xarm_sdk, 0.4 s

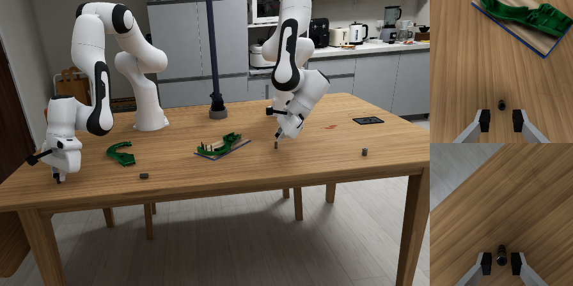R 594 -630 28, 24 -20 -95, -65 -76 0, 25. L 487 197 53, -6 -57 -82, -99 10 0, 29. Camera 1608 -130 519, -92 6 -38, 9 99 -7
right.set_servo_cartesian([594.4, -630.0, 27.5, -180.0, -18.2, -40.8])
right.set_gripper_position(266)
left.set_servo_cartesian([486.6, 197.3, 52.8, 180.0, -35.0, -95.8])
left.set_gripper_position(307)

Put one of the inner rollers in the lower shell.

right.set_servo_cartesian([596.7, -632.0, 30.1, -180.0, -3.6, -40.8])
left.set_servo_cartesian([486.6, 197.2, 52.9, 180.0, -35.0, -95.8])
